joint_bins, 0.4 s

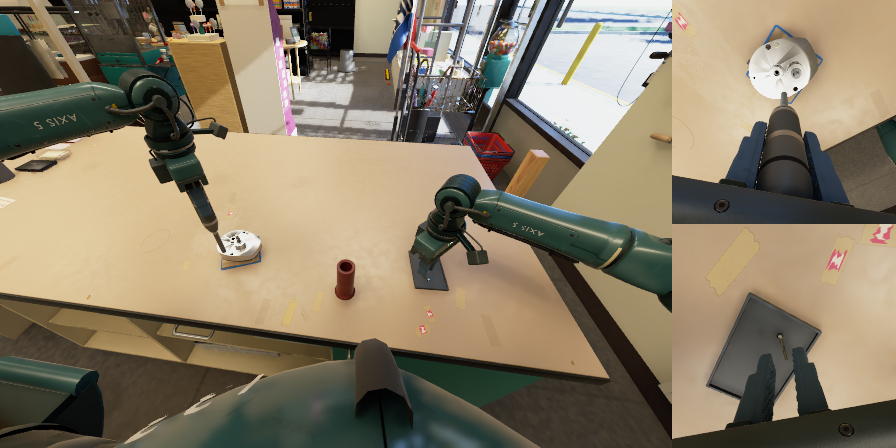R joints 72 37 -83 96 -104 88 -166, 471 -154 40, -1 0 -100, -70 71 0, 18. L joints 108 63 -104 100 -82 91 -9, 454 339 187, -1 2 -100, -71 -71 -1, 32. Torso joints 328. Base. Camera 110 11 500, 72 10 -69, 14 -99 0

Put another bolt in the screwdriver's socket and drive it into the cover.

128 128 128 128 128 128 128 41 128 128 128 128 128 128 128 0 128 128 128 128
